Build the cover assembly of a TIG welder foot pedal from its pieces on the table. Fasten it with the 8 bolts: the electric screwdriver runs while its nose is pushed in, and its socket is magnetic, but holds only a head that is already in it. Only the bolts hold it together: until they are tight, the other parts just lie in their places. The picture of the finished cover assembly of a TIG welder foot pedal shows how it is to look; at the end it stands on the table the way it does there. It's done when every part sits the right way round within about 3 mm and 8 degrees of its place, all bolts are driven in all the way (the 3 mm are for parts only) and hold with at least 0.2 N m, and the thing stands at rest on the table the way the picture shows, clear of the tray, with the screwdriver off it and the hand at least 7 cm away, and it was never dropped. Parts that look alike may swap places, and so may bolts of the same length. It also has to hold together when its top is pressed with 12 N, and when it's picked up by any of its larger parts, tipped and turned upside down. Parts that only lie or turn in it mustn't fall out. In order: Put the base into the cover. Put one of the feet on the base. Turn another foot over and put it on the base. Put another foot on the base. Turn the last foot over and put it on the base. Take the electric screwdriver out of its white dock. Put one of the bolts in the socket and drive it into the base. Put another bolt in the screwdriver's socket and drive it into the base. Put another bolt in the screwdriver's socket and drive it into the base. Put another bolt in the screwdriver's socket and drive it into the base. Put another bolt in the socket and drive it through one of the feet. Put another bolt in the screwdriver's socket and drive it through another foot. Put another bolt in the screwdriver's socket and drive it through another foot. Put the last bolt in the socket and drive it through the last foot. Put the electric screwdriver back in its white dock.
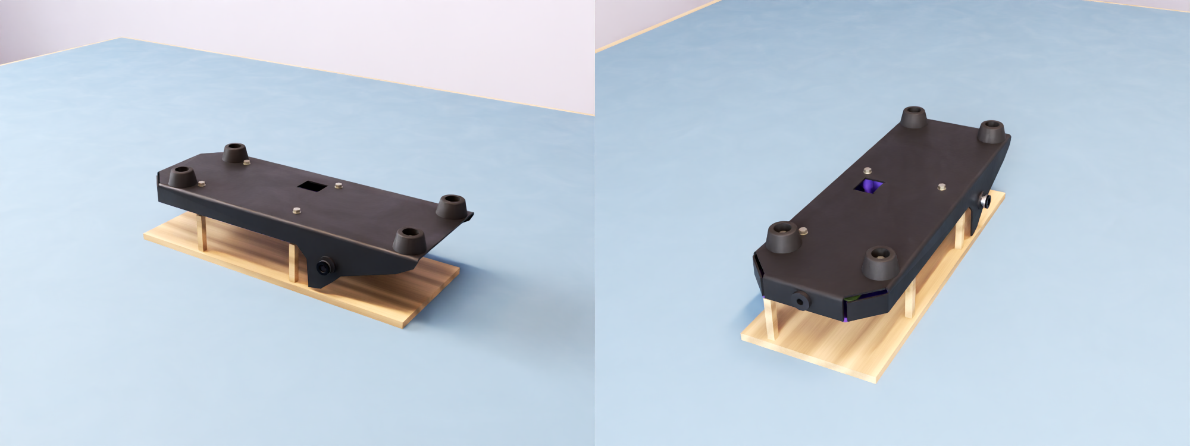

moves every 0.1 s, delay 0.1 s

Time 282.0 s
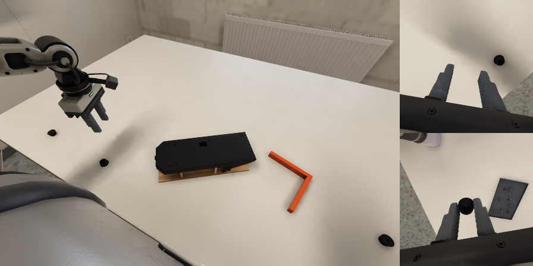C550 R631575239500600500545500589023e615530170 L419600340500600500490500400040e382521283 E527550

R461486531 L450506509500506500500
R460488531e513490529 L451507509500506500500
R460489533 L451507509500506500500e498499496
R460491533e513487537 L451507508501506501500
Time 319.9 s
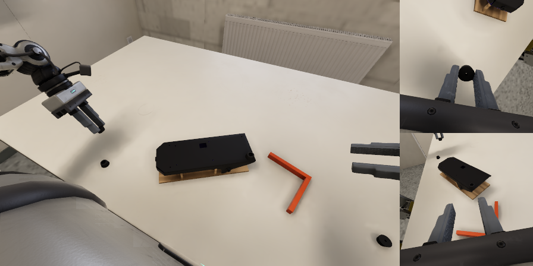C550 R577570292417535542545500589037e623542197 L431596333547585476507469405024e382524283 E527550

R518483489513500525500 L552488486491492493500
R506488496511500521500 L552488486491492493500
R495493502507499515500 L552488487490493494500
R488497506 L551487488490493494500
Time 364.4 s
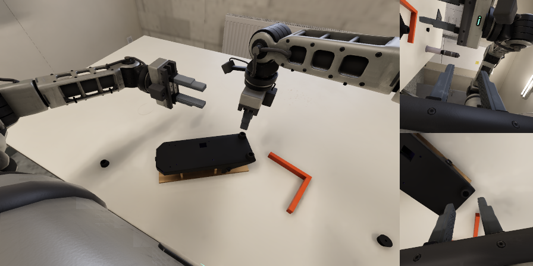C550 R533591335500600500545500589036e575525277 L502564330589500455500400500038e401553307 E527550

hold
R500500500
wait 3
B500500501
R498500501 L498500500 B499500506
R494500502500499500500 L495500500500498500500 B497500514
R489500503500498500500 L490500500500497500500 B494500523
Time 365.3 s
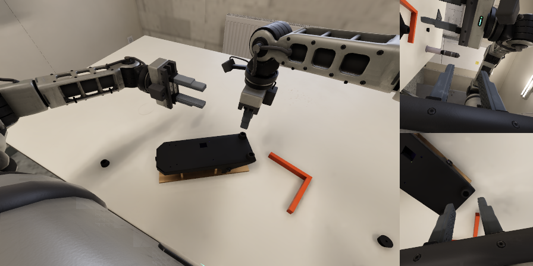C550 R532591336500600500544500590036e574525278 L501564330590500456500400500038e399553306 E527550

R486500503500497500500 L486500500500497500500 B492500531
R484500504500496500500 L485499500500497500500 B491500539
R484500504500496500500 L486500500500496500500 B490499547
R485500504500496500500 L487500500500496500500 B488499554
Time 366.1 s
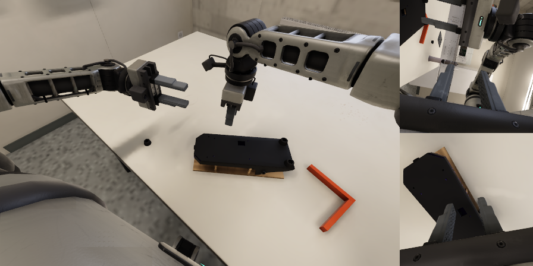C550 R521591339500600499536501593036e560527282 L491564330594500465500400500038e389543296 E527550

R490500502500498499500 L491500499500498499500 B482499579
R491500501500498500500 L493500499500498499500 B481499581
R494500501500498500500 L494500500500498500500 B481499583
R496500501 L496500499 B481498584
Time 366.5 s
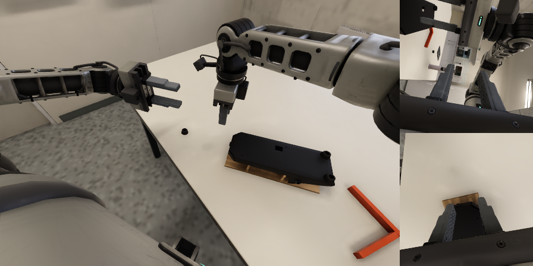C550 R517591339500600500533501594036e556528282 L487564330595500468500400500038e387539293 E527550

B481498584
R499500500 B481498583
B482499582
R502500500 L501500500 B482499579
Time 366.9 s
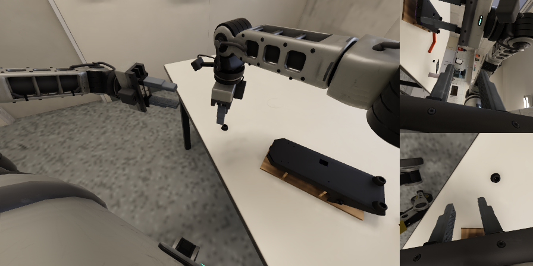C550 R516591340500600499532501595036e555528282 L487564329595500468500400500038e386538293 E527550

R504500499 L503500501500501500500 B483499575
R506499499501501500500 L506499500e503503504 B484499571
R508499499501502500500 L508499500500502500500 B485499567
R510500499500502500500 L508500501500502500500 B486499561
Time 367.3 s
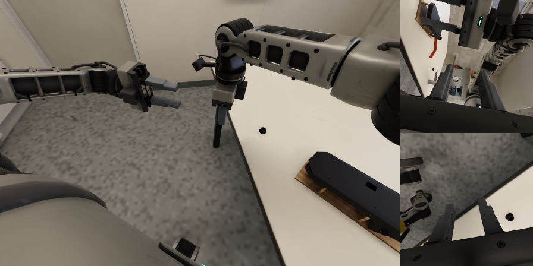C550 R518591339500600500533500594036e558527282 L488564330594500467500400500038e388540295 E527550

R510500498500503500500 L509501500500502500500 B488499554
R512500497500503500500 L511500500500503500500 B489500547
R513500497500503500500 L512500501500503500500 B491500540
R513500497500503500500 L512500501500503500500 B493500533
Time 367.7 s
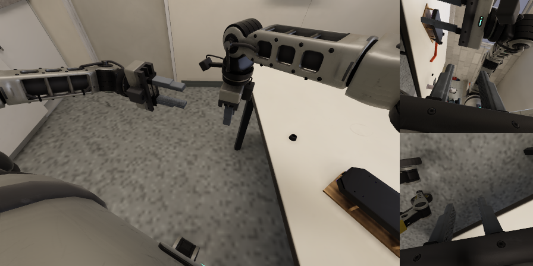C550 R522591338500600500537500593036e564527281 L492564330593500463500400500038e391544299 E527550

R514500497500503501500 L514500500500503500500 B495500525
R516501496500504501500 L515500500500504500500 B496500516
R516501495500504500500 L515500500500504500500
R517500495499504500500 L516500499500504500500 B494500495
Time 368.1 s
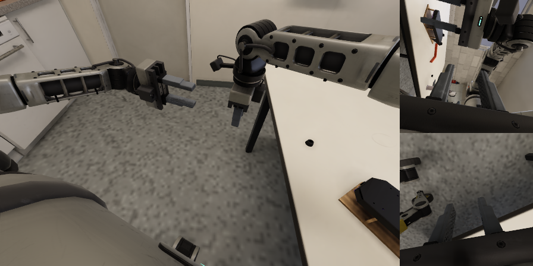C550 R529591337500600500541500591036e572526279 L498564330591500459500400500038e397550305 E527550

R519500494499505500500e516494494 L519500499500505500500 B485500482
R522499491500506500500 L521499497500506500500 B472501468
R525498489501506500500 L523499495500506500500 B459501454
R525499489500506500500 L524500495500506500500 B449502442
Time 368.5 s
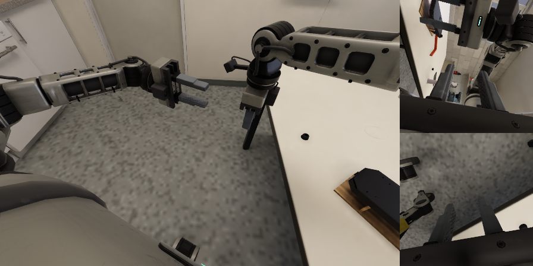C550 R537591334500600500548500588036e580523271 L506564329587499452499400500038e406555309 E527550

R524500489500506500500 L523500495500505501500 B442503434
R520500491500505500500 L519499496500504501500 B438504428
R514500493500503500500 L513499497501503500500 B435505426
R508499496500502500500 L508500498 B436505427
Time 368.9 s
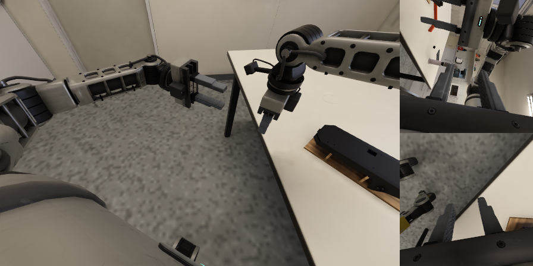C550 R547591330500600500555500583036e587523266 L515564328584500445500400500038e414559313 E527550

R502500499 B440504431
R496500502499499499500 L496500502 B447503438
R491501505499498499500 L491501503499498500500 B456502449
R484500508500496500500 L484501504499496500500 B467502461
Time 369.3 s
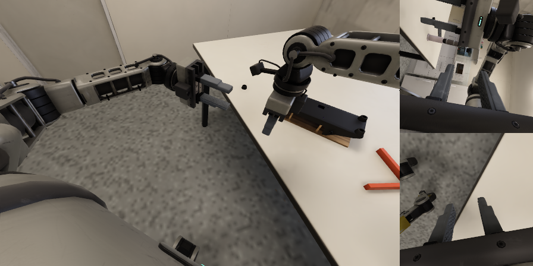C550 R547591330500600500555500583036e586523269 L516564328583500445500400500038e413559314 E527550

R479501510500495500500 L480501505500495500500 B479501475
R476501511500494500500 L477500505500495500500 B492500489
R478501510500494500500 L479500504500495500500 B506500492
R487501506 L488501503500497500500 B519500483
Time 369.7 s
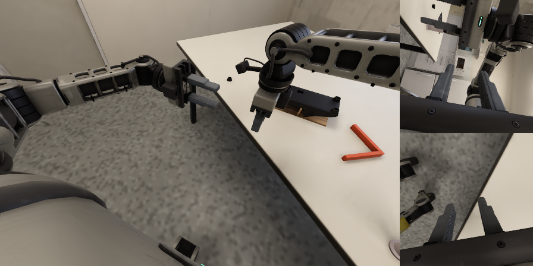C550 R538591334500600500549500587036e579524277 L507564329587500451500400500038e405555310 E527550

R502501501500501500500 L502501502500500500500 B531499468
R516501496500504501500 L515501500500504500500 B542498455
R521500494500505501500 L520500498500505500500 B552497445
R519501494499505500500 L518500499500505500500 B559496438
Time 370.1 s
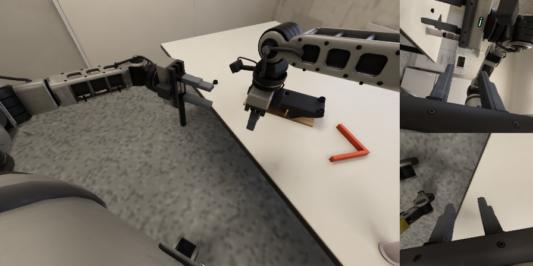C550 R541591333500600500551500586036e582524275 L510564329586500449500400500038e407557311 E527550

R514501494499504500500 L514500499500504500500 B563496434
R510500495500503500500 L510501499500503500500 B564496432
R506500497 L506500499 B564496433
R502500499 B560496437
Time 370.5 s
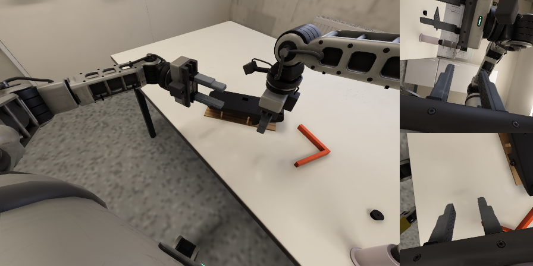C550 R545591331500600500555500584036e589523273 L514564328584500445499400500038e416559319 E527550

R498500501 L498500500 B554497443
R493499502500498500500 L493500500500498500500 B545498452
R488499504500496500500 L488499500500496500500 B534499463
R483499505500495500500 L484499500500495500500 B522499476
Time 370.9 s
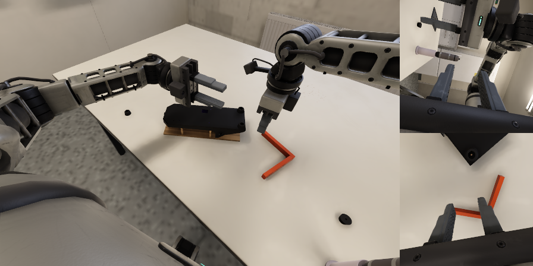C550 R543591332500600500553500585036e584524273 L512564329585500447500400500038e409558312 E527550

R480499506500495500500 L480499501500495500500 B510500490
R478499507500495500500 L479499501500495500500
R481500506500495499500 L481499501500495500500
R488500504 L489500501
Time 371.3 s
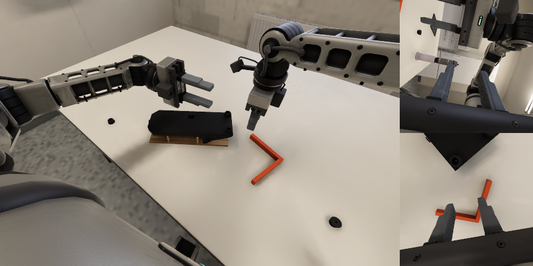C550 R535591334500600499547501588036e576525277 L505564329588500453500400500038e402554307 E527550

L497500501500499500500
L500500500
R500500500
R499499500 L499500500
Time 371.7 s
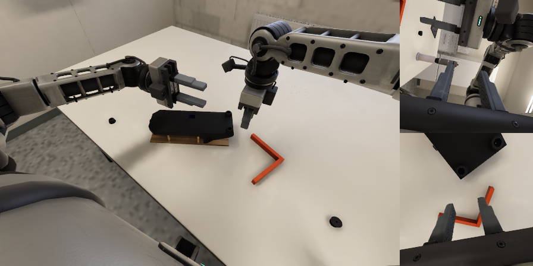C550 R533591335500600500546500589036e575525278 L503564329589500455500400500038e401553307 E527550

hold
hold
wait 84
L499501500
L491505504500500504500
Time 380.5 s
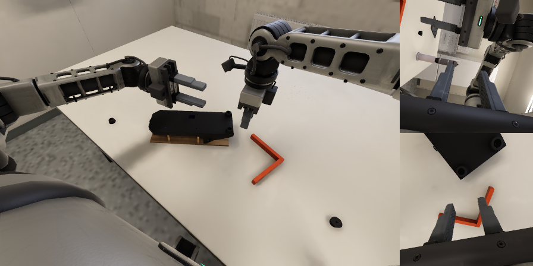C550 R533591335500600500546500589036e575525278 L502564330589500454500400500038e401553307 E527550

L480511508500500508500
L468518513500499513500
L460523516500499517500
L455524519499499520500
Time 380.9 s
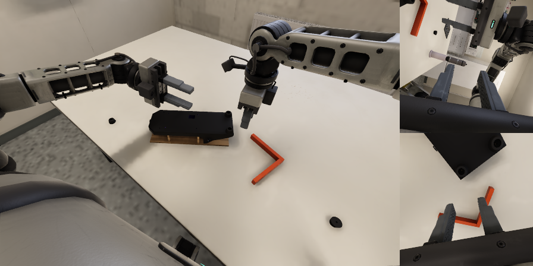C550 R533591335500600500546500589036e575525278 L490571335588516455517402500038e397548305 E527550

L453525519499498522504
L452525519500497523500
L452524519501496524497
L452523520501495525500
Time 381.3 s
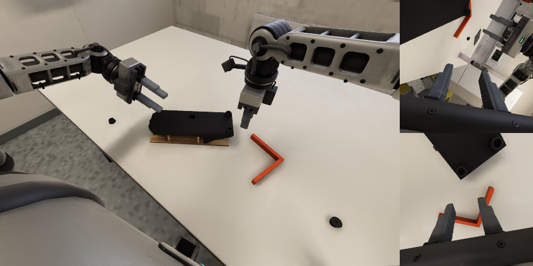C550 R533591335500600500546500589036e575525278 L470581343580544459549413502040e393542303 E527550

L452524520501494525500
L452524520502492525500
L451524521503491526500
L450524521503490527500
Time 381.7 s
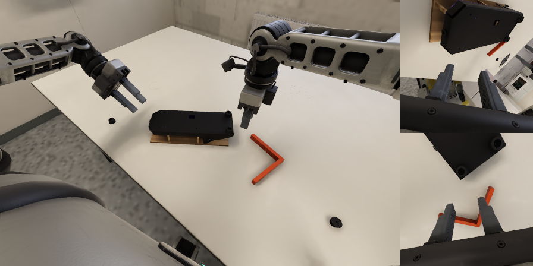C550 R533591335500600500546500589036e575525278 L446593353559575470580440509040e392539302 E527550

L450526521504489527500
L451527521506488527500
L452528521507487528500
L456528519508486528500
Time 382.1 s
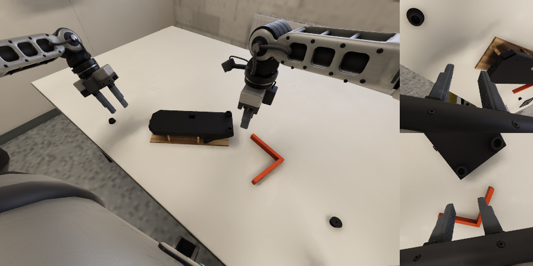C550 R533591335500600500546500589036e575525278 L427603360533593483593470520040e391538301 E527550

L461528516509486526500
L472525511509489522500
L484522507508491517500
L494518504505495510500
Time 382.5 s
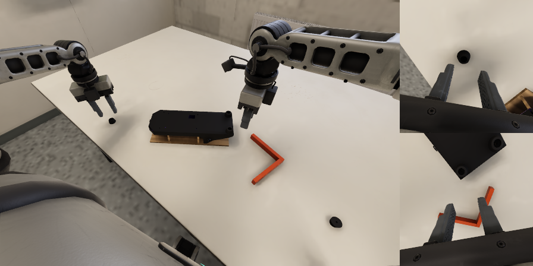C550 R533591335500600500546500589036e575525278 L415613366503600498594498535040e391538301 E527550

L499515501
L500509500
hold
hold
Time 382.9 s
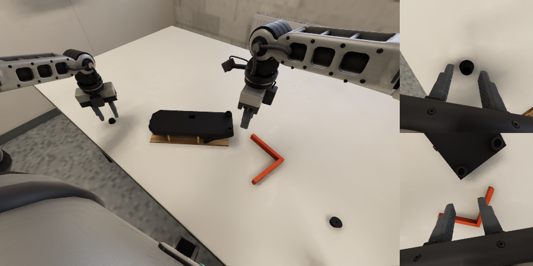C550 R533591335500600500546500589036e575525278 L414617366500600500593500536040e392540301 E527550

hold
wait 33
L500503500
L500508501
L500511501
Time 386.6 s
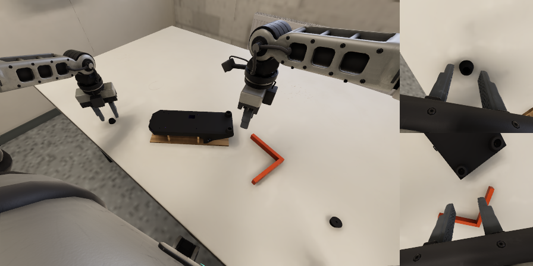C550 R533591335500600500546500589036e575525278 L414619366500600500593500536040e392540302 E527550

L500511500
L499508500
hold
L500500500
